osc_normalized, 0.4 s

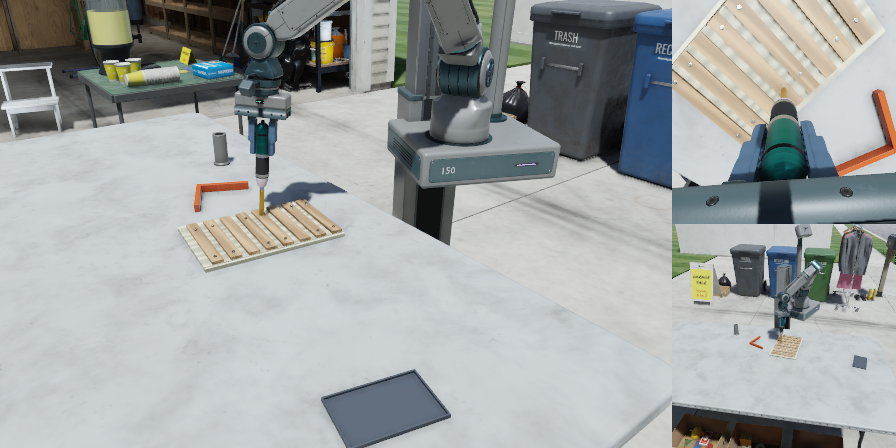R 153 -494 172, 2 -8 -100, -36 -93 6, 29. Base. Camera 1304 -560 556, -88 17 -44, 20 98 0

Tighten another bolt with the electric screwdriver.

[-0.075, 0.186, -0.034, -0.302, -0.131, -0.003, 1.00, 0.000, 0.000, 0.000]
